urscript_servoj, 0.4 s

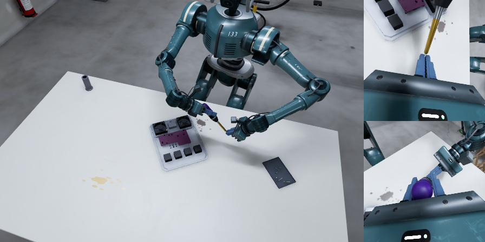R joints 70 -4 -61 53 -68 87 68, 442 161 218, -53 66 -53, 44 75 49, 32. L joints 70 71 -86 102 -64 62 -61, 419 258 111, -1 -60 -80, -98 -15 13, 2. Torso joints 374. Base. Camera 1160 492 1136, -51 -36 -78, -58 82 0
servoj([1.2191, -0.0695, -1.0729, 0.9198, -1.1799, 1.5187, 1.1782]) # right
rq_move(180) # right
servoj([1.2294, 1.2443, -1.5066, 1.7764, -1.1111, 1.0776, -1.0601]) # left
rq_move(251) # left
set_torso([0.374])
set_base([0.000, 0.000, 0.0000])

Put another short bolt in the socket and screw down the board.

servoj([1.1915, -0.0423, -1.0728, 0.9676, -1.1776, 1.4819, 1.2354]) # right
rq_move(255) # right
servoj([1.2233, 1.2435, -1.5102, 1.7812, -1.1165, 1.0667, -1.0603]) # left
rq_move(255) # left
set_torso([0.379])
